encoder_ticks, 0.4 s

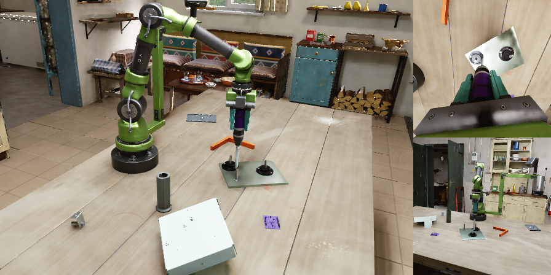R joints -22 10 -4 108 -20 72 72, 352 114 937, 1 -1 -100, 96 28 1, 37. Camera 668 -895 1361, -36 84 -41, 91 41 4
1803,2164,2006,3276,1820,2873,2870,37

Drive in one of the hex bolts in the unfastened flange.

1807,2167,2006,3279,1831,2867,2864,27
